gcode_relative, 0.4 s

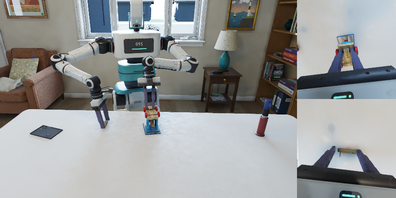R 420 -273 19, 6 16 -98, 94 -35 0, 82. L 471 -7 122, 33 -4 -94, 10 99 0, 29. Base. Camera 1511 -280 642, -89 22 -40, 24 97 0

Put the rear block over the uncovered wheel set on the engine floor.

T1 G91 G1 X-0.1 Y0.1 Z-0.6 A0.0 B0.0 C0.0 S41.9
